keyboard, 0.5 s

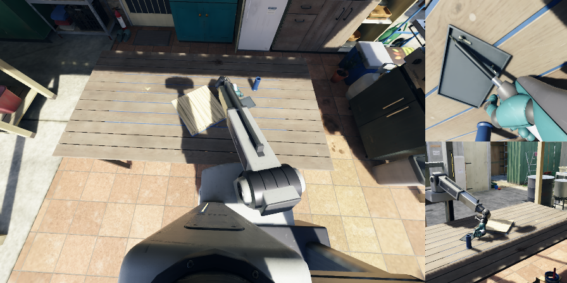R 230 844 717, 96 15 24, -19 97 15, 0, tips 35 65 102, 18 32 74, 5 29 74, -8 26 68, -20 27 68. Base. Camera 884, 0 93 36, 100 0 0

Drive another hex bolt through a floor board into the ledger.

> d7 r1 s3 e4
